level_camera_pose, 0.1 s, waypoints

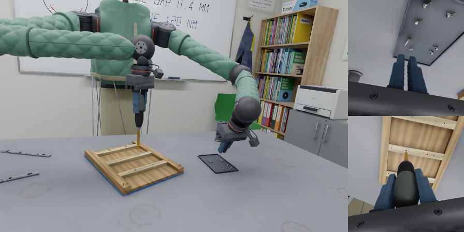R -112 160 752, 0 100 0, -44 0 -90, 31. L 215 309 791, -20 88 43, -91 0 -41, 7. Camera 362, 2 23 97, 100 -7 0
R472540438500600500456500410031 L554577448480588543409500459007

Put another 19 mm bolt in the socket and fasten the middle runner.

R472540438500600499457499410000 L554577448480588544409500459009
